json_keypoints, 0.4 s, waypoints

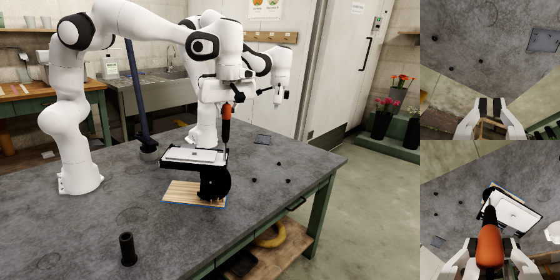R 541 43 394, 1 0 -100, -34 -94 -1, 34. L 434 501 300, 0 0 -100, -57 82 0, 9. Camera 1133 -550 649, -69 60 -41, 65 76 2
{"right": {"points": [539.5, 43.1, 513.7, 550.1, 68.8, 393.9, 531.5, 18.0, 393.6]}, "left": {"points": [433.8, 501.6, 420.2, 425.5, 513.2, 300.2, 441.9, 489.8, 300.2]}}

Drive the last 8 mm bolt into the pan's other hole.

{"right": {"points": [540.2, 43.7, 509.7, 548.8, 64.6, 389.8, 533.6, 23.1, 389.6]}, "left": {"points": [433.9, 502.8, 420.2, 425.3, 513.6, 300.1, 442.0, 489.5, 300.3]}}
